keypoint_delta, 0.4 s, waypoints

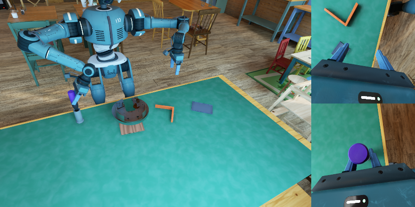R -428 706 798, -50 82 -28, -49 0 87, 35. L 160 623 1058, 0 100 0, -29 0 96, 81. Base. Camera 876, 4 66 75, 100 -6 0

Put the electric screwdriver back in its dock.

R501511500482501530516501471 L500500500 B500500500
